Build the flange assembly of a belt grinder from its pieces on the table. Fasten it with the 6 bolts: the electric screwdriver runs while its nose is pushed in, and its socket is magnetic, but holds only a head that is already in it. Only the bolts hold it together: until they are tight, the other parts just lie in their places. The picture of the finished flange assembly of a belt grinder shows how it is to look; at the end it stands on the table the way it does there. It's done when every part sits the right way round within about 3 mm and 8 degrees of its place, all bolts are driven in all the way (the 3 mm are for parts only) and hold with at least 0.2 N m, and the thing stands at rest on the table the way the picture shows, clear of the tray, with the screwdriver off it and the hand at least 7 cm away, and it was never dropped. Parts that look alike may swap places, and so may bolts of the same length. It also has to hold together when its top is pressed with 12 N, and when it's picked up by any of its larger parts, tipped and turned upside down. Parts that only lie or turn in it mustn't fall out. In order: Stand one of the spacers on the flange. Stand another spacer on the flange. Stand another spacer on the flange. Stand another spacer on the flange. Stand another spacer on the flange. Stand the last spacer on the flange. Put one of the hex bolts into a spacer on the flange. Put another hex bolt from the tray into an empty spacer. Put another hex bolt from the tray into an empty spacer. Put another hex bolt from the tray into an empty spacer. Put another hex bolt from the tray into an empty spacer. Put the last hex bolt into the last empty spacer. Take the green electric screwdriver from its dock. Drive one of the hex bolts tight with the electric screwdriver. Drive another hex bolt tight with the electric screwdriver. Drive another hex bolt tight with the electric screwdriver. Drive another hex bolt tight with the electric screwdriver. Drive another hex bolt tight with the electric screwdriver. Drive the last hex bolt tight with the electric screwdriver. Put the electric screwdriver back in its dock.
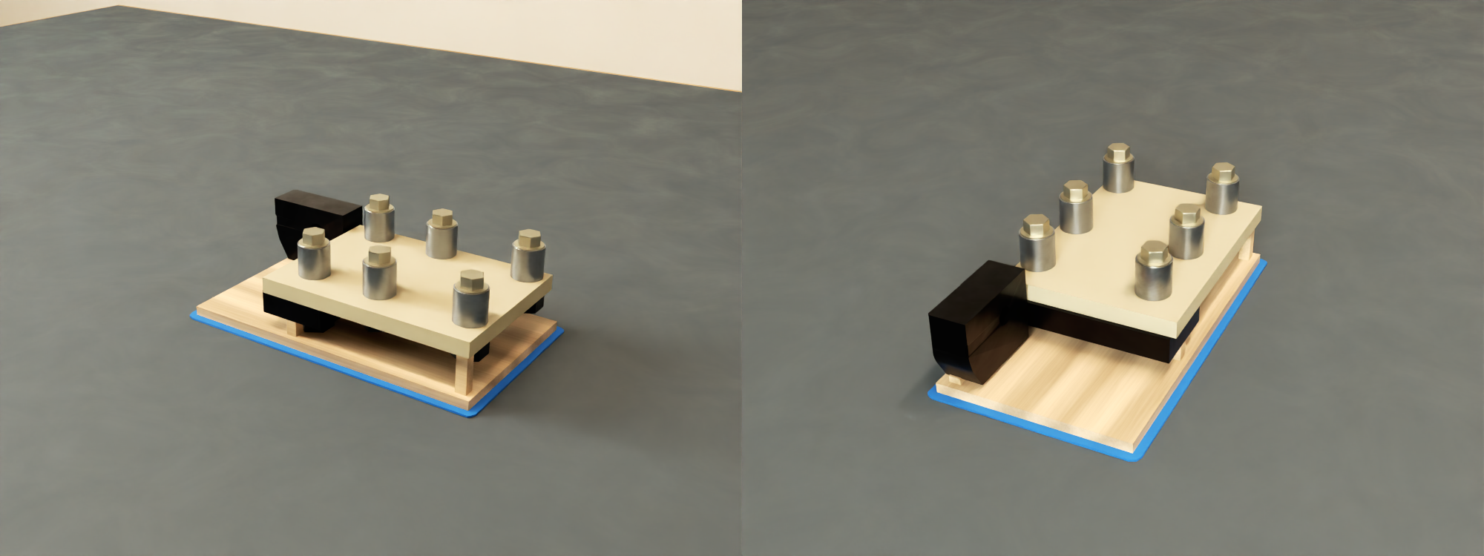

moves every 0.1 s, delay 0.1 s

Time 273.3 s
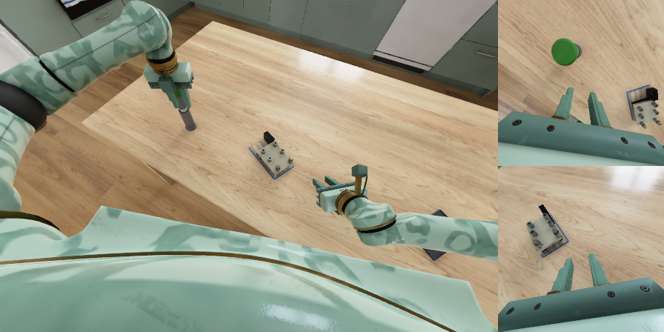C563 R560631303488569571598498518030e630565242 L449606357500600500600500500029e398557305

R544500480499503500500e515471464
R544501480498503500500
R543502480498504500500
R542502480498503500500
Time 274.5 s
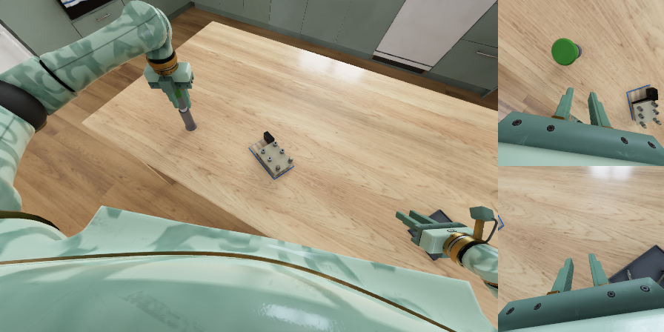C563 R617634277497574567600500505030e636534201 L449606357500600500600500500029e398557305

R539510483499503500500 Le500500500
R534512485499503500500
R526512488499502500500
R519516490498502500500e497515493
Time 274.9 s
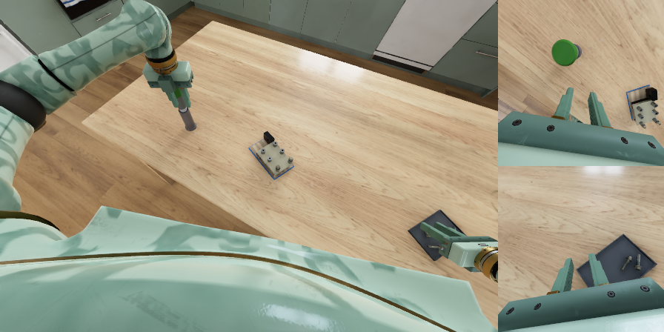C563 R634638270500576565600500501030e634536193 L449606357500600500600500500029e398557305

R511514494499501500500e503505508
R505509497
R502504499
hold
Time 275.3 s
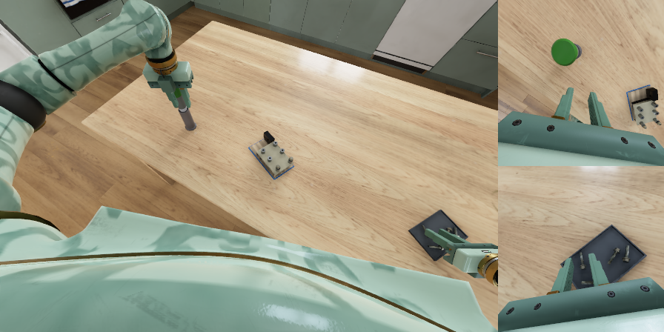C563 R640643266501577564600500499030e634539193 L449606357500600500600500500029e398557305

hold
hold
hold
hold
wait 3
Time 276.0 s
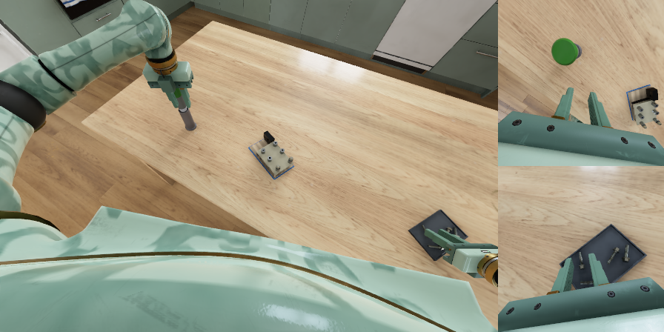C563 R640644266501577564600500499030e634539194 L449606357500600500600500500029e398557305

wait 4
R499500500
R499502499
R499505498
R499507498e504500512
R499509499
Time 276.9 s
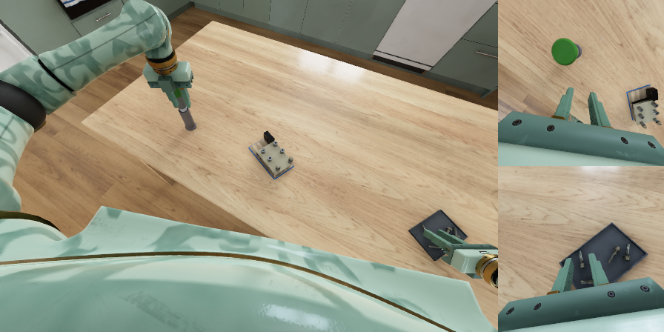C563 R640645266501577564600500499030e634539195 L449606357500600500600500500029e398557305

R499508499
R499505500
R500502500
hold
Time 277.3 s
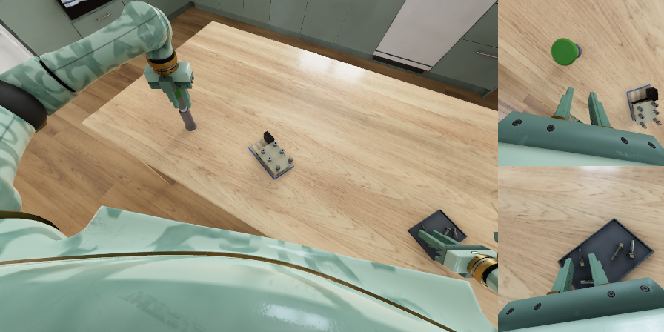C563 R639649266500577564600500499030e636540201 L449606357500600500600500500029e398557305

hold
R500500499500500500481
hold
hold
hold
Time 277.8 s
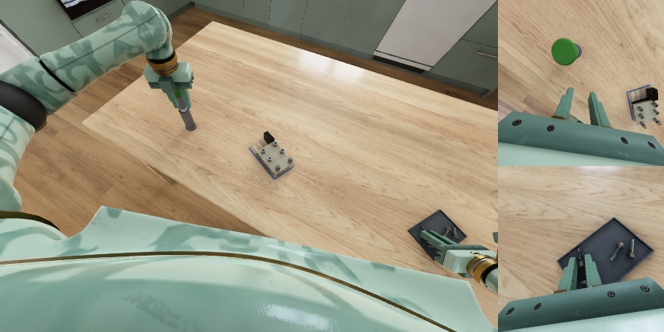C563 R639649266500577564600500499014e636540201 L449606357500600500600500500029e398557305

hold
R500499500500500500496
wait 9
R499498500500500500490
R498495500
R498491501499501500500e498494493
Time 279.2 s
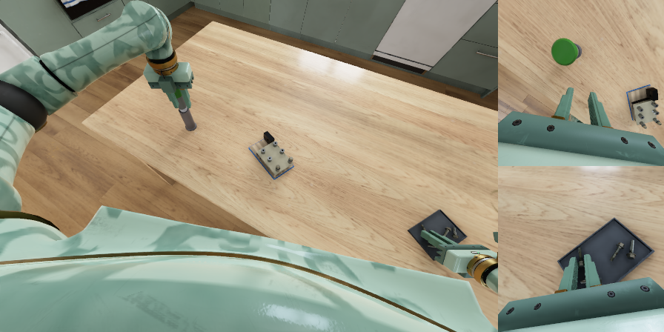C563 R639648266500577564600500499014e636540201 L449606357500600500600500500029e398557305

R495488503498502500500
R491487503496503501500
R489486504495503501500
R487487507495503500500
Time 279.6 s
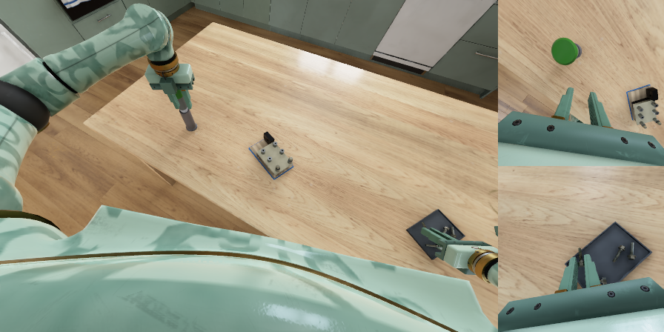C563 R636644268502580560600501495014e635538198 L449607357500600500600500500029e399558306

R483490508494504500500
R481491508493505501500
R481492508493505501500e503493513
R476491512492507501500 Le499502501
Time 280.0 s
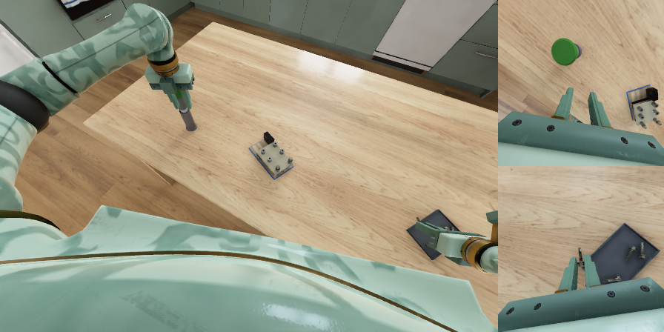C563 R629640271505585553599501489014e637533203 L449608358500600500600500500029e399558305

R468491517489509502500
R459492521486510503500
R456490523485510504500
R455491522485510505500e500544529
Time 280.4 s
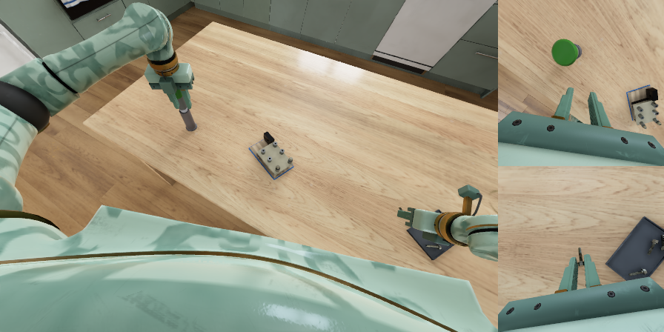C563 R614636279508593536597501475014e638537209 L449607357500600500600500500029e399558305

R455492521486511505500
R455493521486511505500
R457492523487511505500
R456495521486511506500
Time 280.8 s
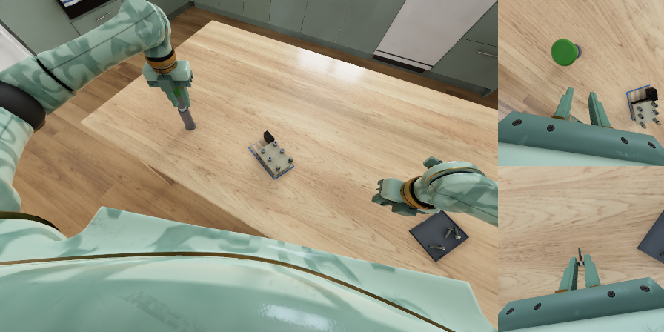C563 R594630288505599514592501460014e636555222 L449605357500600500600500500029e398557305

R456495521487510507500
R457496521487510507500
R459497522488511507500
R458497523488511508500
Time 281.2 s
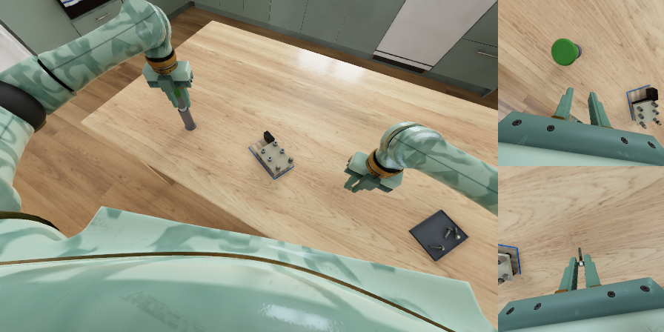C563 R575629297495600494584501446014e627568244 L449605357500600500600500500029e398557305

R457495524488510509500
R456494525489510510500
R456495525490511510500
R457497523491511510500
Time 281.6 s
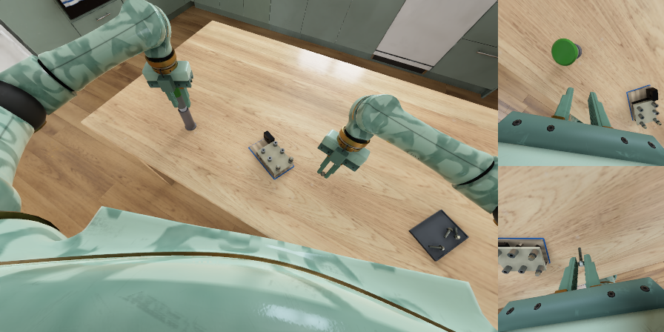C563 R556627308480595478574500433014e615571263 L449605357500600500600500500029e398557305

R456498522491511511500
R456499522491511512500e466508519
R457497522492511512500
R458498520493511511500
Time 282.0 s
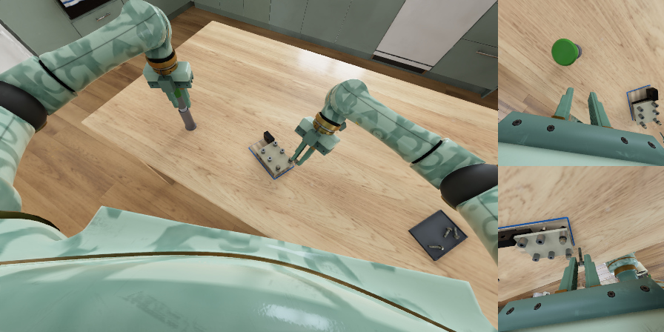C563 R536627318460586468562500422014e601575275 L449606357500600500600500500029e398558305

R461501519494510511500
R468505517495508509500
R479509511497506506500
R490510506499504504500
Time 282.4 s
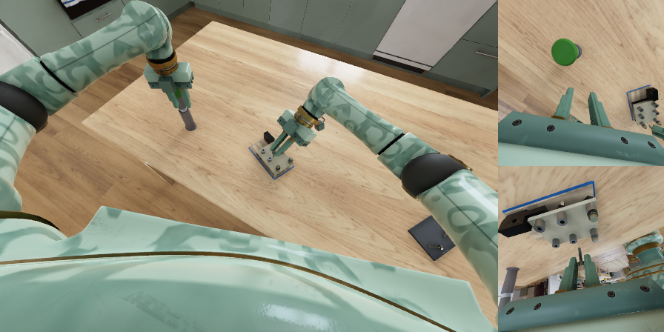C563 R521627326444576466552500414014e587577281 L449606357500600500600500500029e398557305

R498508502
R501505500
hold
hold
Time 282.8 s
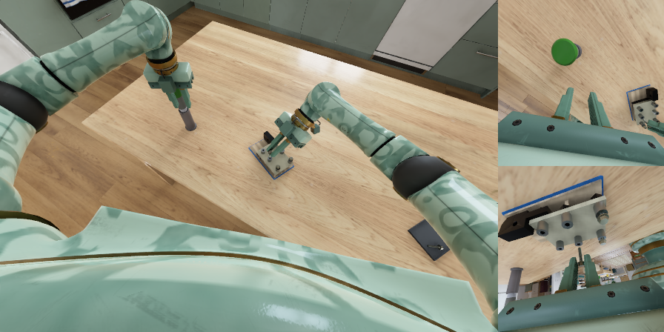C563 R519630327441574467550501413014e584579281 L449606357500600500600500500029e398557305

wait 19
R500500500
R501502500
R501503500
R501504500
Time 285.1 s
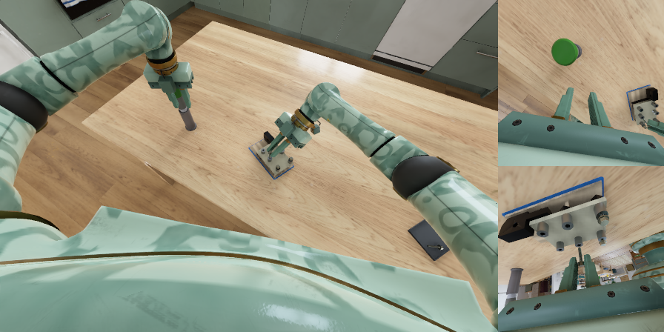C563 R519631327441574467550501413014e584579281 L449606357500600500600500500029e398557305

R501504500
R501504499
R500504500
R501504501
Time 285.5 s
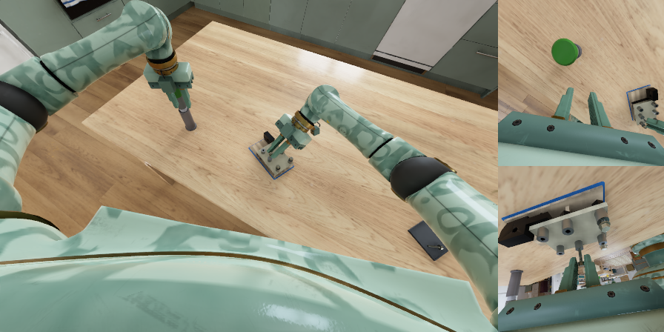C563 R520633327441574467550501413014e583580281 L449606357500600500600500500029e398557305

R501504501
R500504501
R500504500
R500504500
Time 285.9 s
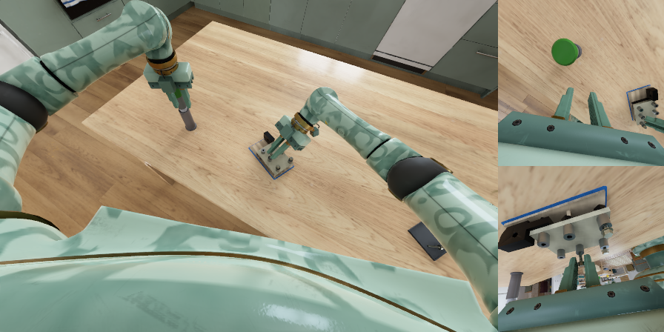C563 R520635328441574467550501413014e582580281 L449606357500600500600500500029e398557305

R500504500
R500503500
R500502500
R500501499500500500515
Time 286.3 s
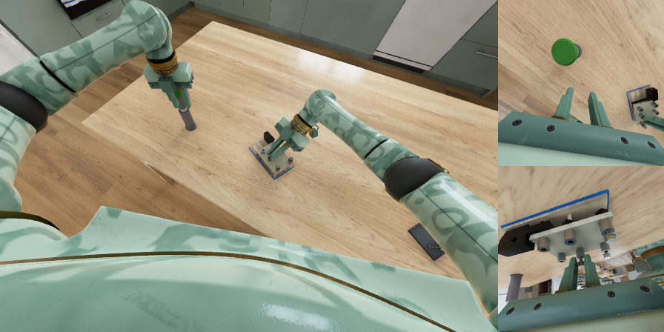C563 R520637328441574467550501413014e581580281 L449606357500600500600500500029e398557305

R500500499500500500510
hold
R500499500
hold
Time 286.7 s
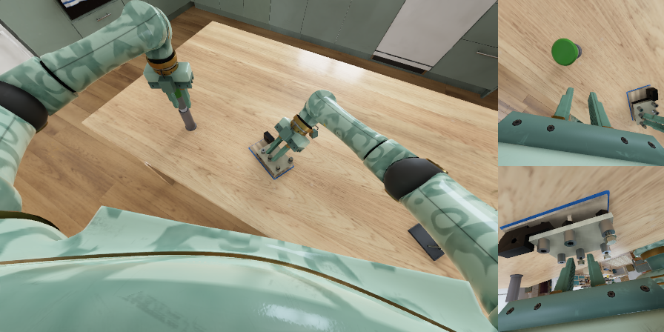C563 R520637328441574467550501413024e580581281 L449606357500600500600500500029e398557305

hold
hold
hold
hold
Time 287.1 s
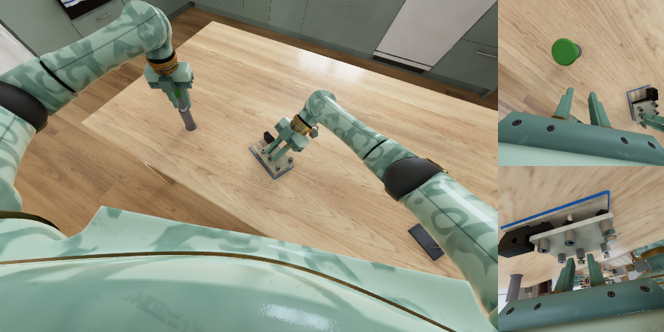C563 R520637328441574467550501413024e580580281 L449606357500600500600500500029e398557305

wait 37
R500498499
R500495499
R503491497500501500500
R509485494500502499500
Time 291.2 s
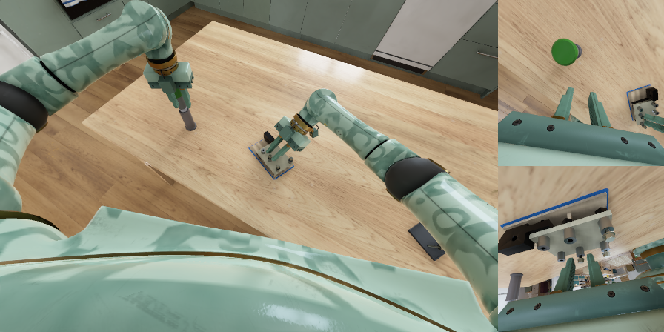C563 R520636328441574467549501413024e581580281 L449606357500600500600500500029e398557305

R519482488500503499500
R530483482500504498500
R537487478499505498500
R541491476499506499500e540498471
